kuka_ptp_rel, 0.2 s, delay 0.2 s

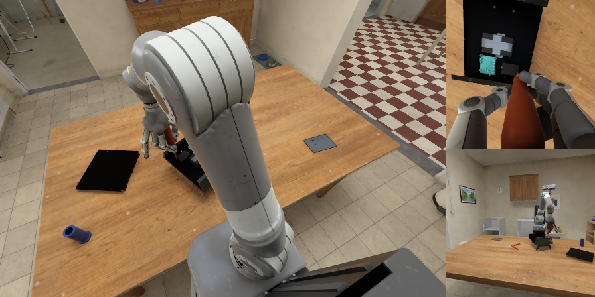R joints -31 17 -20 106 -14 72 -132, 533 118 208, -5 -3 -100, -52 86 0, 18, tips 0 -24 174, 30 6 177, 0 18 177, -30 94 176. Torso joints 673. Base. Camera 8 125 776, 56 -26 -79, -42 -91 0

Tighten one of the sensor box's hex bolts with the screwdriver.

PTP_REL {A1 -0.06, A2 -0.01, A3 0.03, A4 0.14, A5 0.04, A6 -0.15, A7 0.14}
GRIP(3.1)
